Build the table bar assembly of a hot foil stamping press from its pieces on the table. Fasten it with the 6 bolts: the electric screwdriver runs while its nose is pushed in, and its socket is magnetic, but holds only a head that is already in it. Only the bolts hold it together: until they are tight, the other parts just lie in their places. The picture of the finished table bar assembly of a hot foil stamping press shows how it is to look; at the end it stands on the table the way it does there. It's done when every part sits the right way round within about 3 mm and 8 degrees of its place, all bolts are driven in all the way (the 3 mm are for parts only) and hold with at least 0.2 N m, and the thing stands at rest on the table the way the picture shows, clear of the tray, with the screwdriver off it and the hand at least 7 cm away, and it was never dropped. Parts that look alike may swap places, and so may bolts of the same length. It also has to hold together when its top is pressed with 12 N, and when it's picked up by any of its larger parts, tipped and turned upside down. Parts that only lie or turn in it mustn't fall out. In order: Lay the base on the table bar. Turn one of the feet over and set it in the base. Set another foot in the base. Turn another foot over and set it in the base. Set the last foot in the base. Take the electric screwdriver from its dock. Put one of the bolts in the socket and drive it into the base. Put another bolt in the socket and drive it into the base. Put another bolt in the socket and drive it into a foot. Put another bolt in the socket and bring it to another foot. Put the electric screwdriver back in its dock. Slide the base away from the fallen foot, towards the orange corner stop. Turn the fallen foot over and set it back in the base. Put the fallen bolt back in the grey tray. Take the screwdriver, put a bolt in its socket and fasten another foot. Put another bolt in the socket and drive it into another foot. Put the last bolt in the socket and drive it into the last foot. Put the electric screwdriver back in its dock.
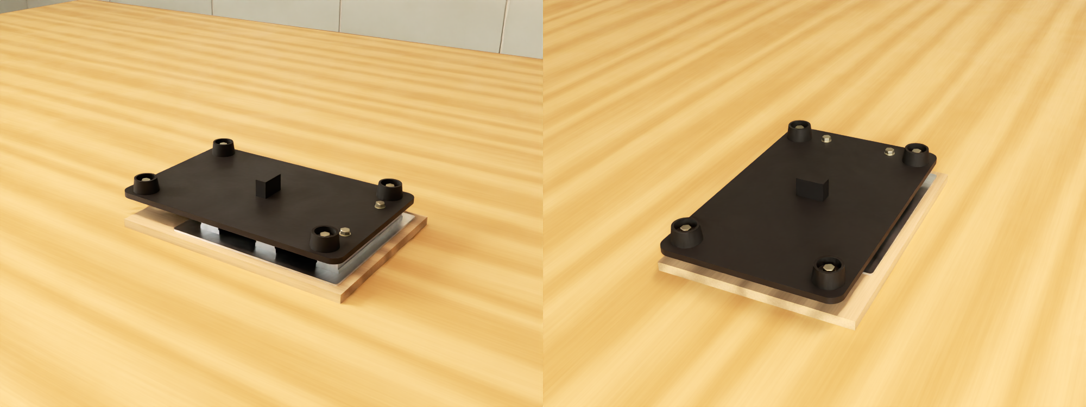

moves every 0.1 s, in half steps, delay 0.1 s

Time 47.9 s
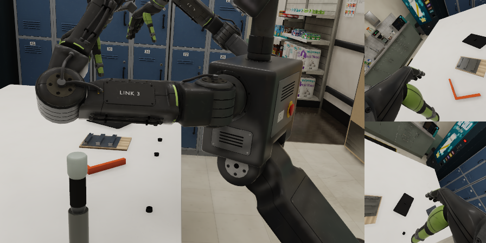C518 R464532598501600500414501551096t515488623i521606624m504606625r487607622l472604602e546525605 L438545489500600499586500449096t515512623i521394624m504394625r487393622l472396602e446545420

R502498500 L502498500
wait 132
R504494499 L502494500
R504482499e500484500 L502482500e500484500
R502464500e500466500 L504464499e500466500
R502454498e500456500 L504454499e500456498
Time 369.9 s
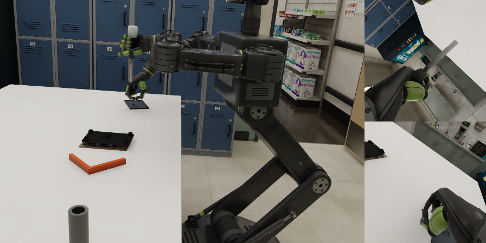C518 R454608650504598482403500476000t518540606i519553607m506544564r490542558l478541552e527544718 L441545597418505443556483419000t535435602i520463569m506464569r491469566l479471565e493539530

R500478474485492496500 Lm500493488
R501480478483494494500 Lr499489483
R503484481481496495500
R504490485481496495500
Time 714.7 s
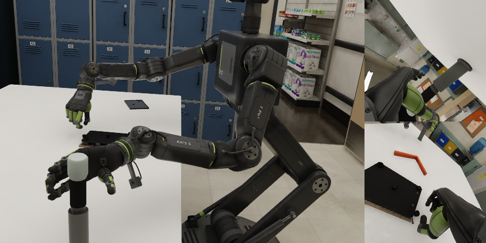C518 R416615566500600500480500402014t517527606i518567608m506543574r490540566l479539559e476569638 L458591410504504400599489504096t515513623i521395624m504394625r487393622l472395602e550595482

R533490491500548500500t500505499i500495498m500500497r500500497l501501498
R533488489498548500500t500508498i501492497m500500497l501501497
R533488489498550500500i501495498m500500497r500500497
R533490491500550498500t501504499i501496499m500500497r500500497l500500498
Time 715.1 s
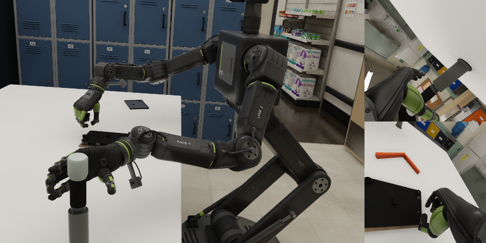C518 R423613564500600500448500415006t517532605i518562606m506543571r490540563l479540557e478574646 L458591410504504400599489504096t515513623i521395624m504394625r487393622l472395602e550595482

R535492489500550498500t500494502i499503502m500501504r500500503l500499503
R533492489500550500500t500495502r500500502l500500502
R531492492500550500500i499504502r500500502l500500502
R533490489500550500500m500500501r500500502l500500501
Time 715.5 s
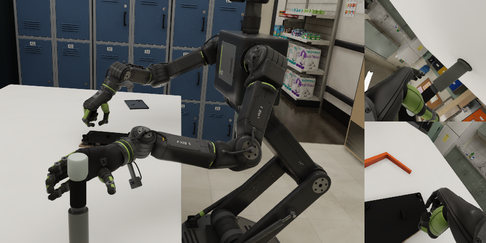C518 R430612561500600500420500440007t518531606i518562607m506543573r490540564l479539558e480577645 L458591410504504400599489504096t515513623i521395624m504394625r487393622l472395602e550595482

R535490487500550500500
R533490489500548500500l500500501
R531490492500546500500
R527492492500542500500e504500457
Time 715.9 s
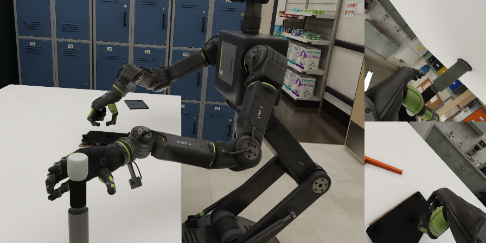C518 R437610558499600499404499474008t518531606i518564608m506544574r490540566l479539559e482580638 L458591410504504400599489504096t515513623i521395624m504394625r487393622l472395602e550595482

R523492493502536500500
R518492495502528500500
R514494498500520500500
R508496501
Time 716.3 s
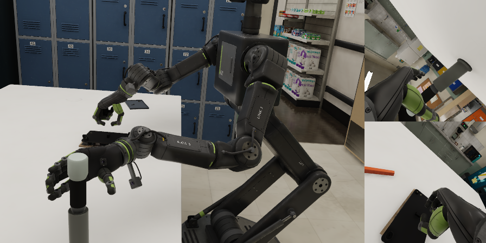C518 R442609556499600500400499503008t518530606i518564608m506544574r490540566l479539560e483581628 L458591410504504400599489504096t515513623i521395624m504394625r487393622l472395602e550595482

hold
R502498502
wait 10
R500500502
R498512502
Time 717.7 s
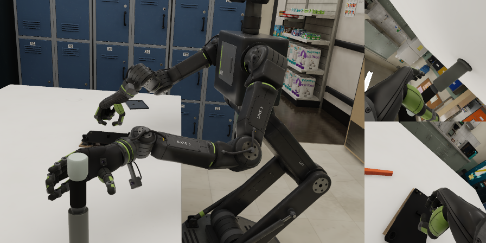C518 R443608556499600500400499505008t518530606i518564608m506544574r490540566l479539560e483581628 L458591410504504400599489504096t515513623i521395624m504394625r487393622l472395602e550595482

R497526505
R497534505
R498534502500500498500
R499528504
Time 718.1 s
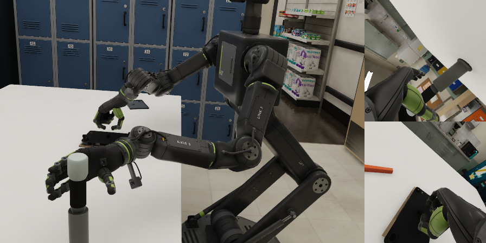C518 R442614556499600500400499505008t518530606i518564608m506544574r490540566l479539560e484583629 L458591410504504400599489504096t515513623i521395624m504394625r487393622l472395602e550595482

R499520504
R501518504
R501516504
R501508504
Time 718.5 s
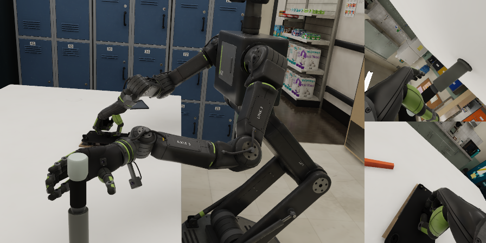C518 R442619557500600500400500505008t518530606i518564608m506544574r490540566l479539560e486585629 L458591410504504400599489504096t515513623i521395624m504394625r487393622l472395602e550595482

hold
Rt500504500i501496500
Rt500505498i501495498m500500499r500500499l500500499
R502500502t501512494i502489494m500500497r500500497l500500497
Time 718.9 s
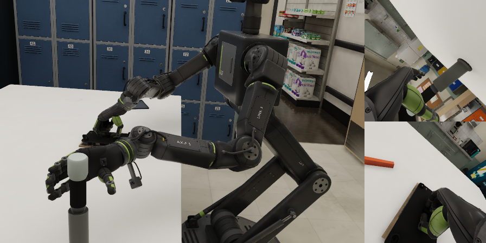C518 R441620557500600500400500505005t518532606i518562607m506543574r490540566l479539559e486586629 L458591410504504400599489504096t515513623i521395624m504394625r487393622l472395602e550595482

Rt502518490i503484491m500500497
Rt502514493i502488494m500500497r500500497l501500497
Rt501511495i501491497m500500497r500500497
Rt500506497i500495498m500500497r500500497l501501498
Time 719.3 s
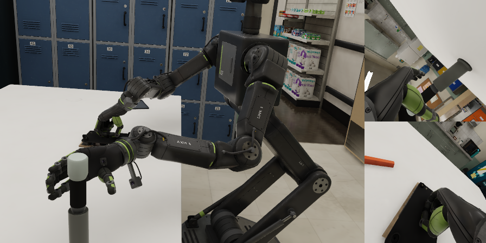C518 R442621557500600500400500505000t518538605i520557605m506544570r490540562l479539556e486586629 L458591410504504400599489504096t515513623i521395624m504394625r487393622l472395602e550595482

Rt500507496i500494497m500500497r500500497l500500498
Rt502509494i502492495m500500497r500500497l500500498
Rt502512493i502490494m500500497l500500498
Rt502517489i503485491m500500497r499501498l500501498
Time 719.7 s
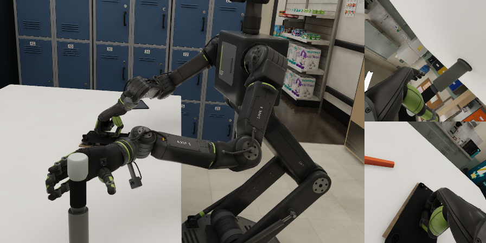C518 R442621557500600500400500505000t518537605i519557606m506544566r491540559l479540553e486586629 L458591410504504400599489504096t515513623i521395624m504394625r487393622l472395602e550595482

Rt502518488i503485490m500501498
Rt503520487i504482489m500501498l500501499
Rt503521487m500501499r500501499l500501499
hold
Rt503521486i504482488r500501499
Rr500502499
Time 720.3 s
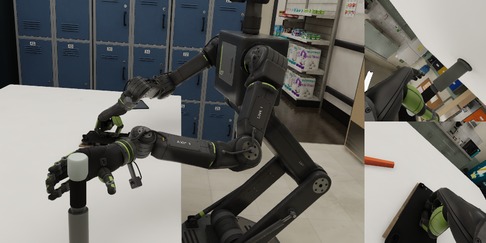C518 R442620557500600500400500505000t518538606i519556606m506545563r490542556l478541551e486586629 L458591410504504400599489504096t515513623i521395624m504394625r487393622l472395602e550595482

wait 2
R502502498
R505502489
R508502483
R509504479i504482487
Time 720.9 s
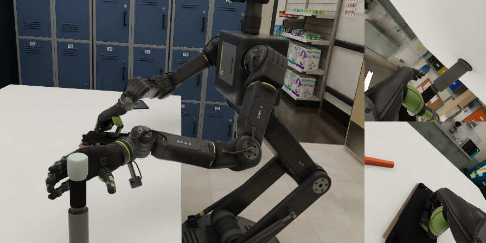C518 R442620556500600500400500506000t516538605i519557607m506545563r490543556l478541551e486585628 L458591410504504400599489504096t515513623i521395624m504394625r487393622l472395602e550595482

R510504474
R512502472t505520487i504481487
R514502472i504481488
R515502476e501494482
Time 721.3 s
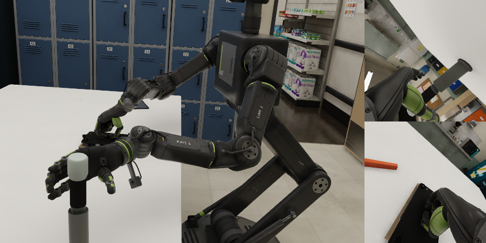C518 R443620552500600500400500506000t515540605i519556607m506545563r490543556l479542551e487585624 L458591410504504400599489504096t515513623i521395624m504394625r487393622l472395602e550595482

R515502478i504481487
R515502478
R515502476
R515502478e499490482
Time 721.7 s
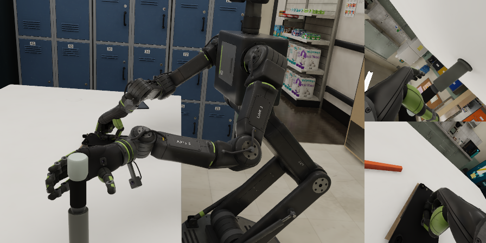C518 R444620549500600500400500506000t515540605i519556607m506545563r490543556l479542551e487584622 L458591410504504400599489504096t515513623i521395624m504394625r487393622l472395602e550595482

R515502478
R515502478e497488482
R515502476
R515504476t505519487e497486482
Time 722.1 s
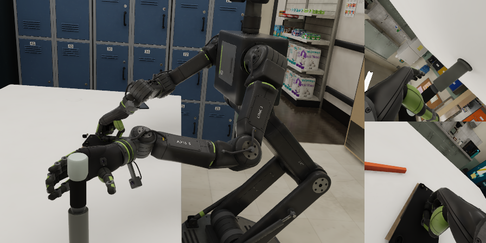C518 R445620546500600500400500506000t515540605i519556607m506545563r490543556l479542551e486582620 L458591410504504400599489504096t515513623i521395624m504394625r487393622l472395602e550595482

R513502480t503510495i502490495
Rt500499500i500499500e495486491
R509492491t500497500i499502500e489480495
R507480495t500495500i499504499e484472498
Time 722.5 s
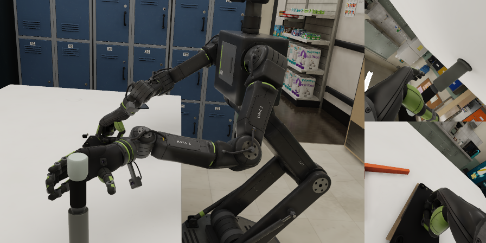C518 R446620543500600500400500506000t515540605i519557608m506545563r490543556l479542551e485579618 L458591410504504400599489504096t515513623i521395624m504394625r487393622l472395602e550595482

R506464499t500491501i499506499m500499503r500498502l500499501e480464499
R504452501t501493501i499506499m500499507r500499504l500499503e480456499
R503454504t502495501i499503501m500498507r500497506l500498505e480456499
R501462504m500500506r500498506l500498505e482458501
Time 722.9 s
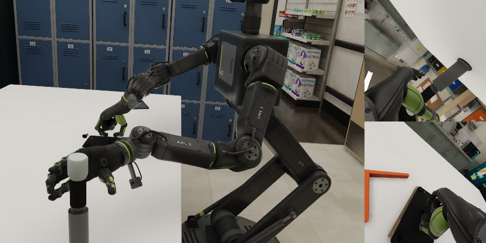C518 R447613542500600500400500505008t516531606i518565607m506544568r490542559l479540553e481572618 L458591409504504400599489504096t515513623i521395624m504394625r487393622l472395602e551595482

R501476504i500499500m500500504r500499505l500499505
R500486502i500499500m500501503r500500504
hold
Rl500500501
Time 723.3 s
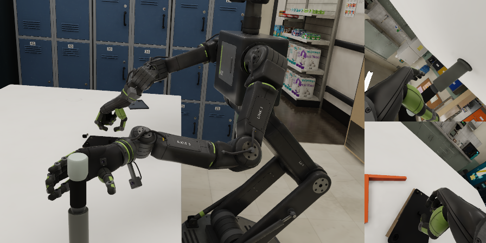C518 R447609542500600500400500505009t517530606i518564608m507544574r490540566l479539559e478566618 L458591410504504400599489504096t515513623i521395624m504394625r487393622l472395602e550595482

Rm500500501
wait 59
R497498507
R486498516500498500500
R473498526500494500500t501498500i500501500
R461498536500492500500e487490534
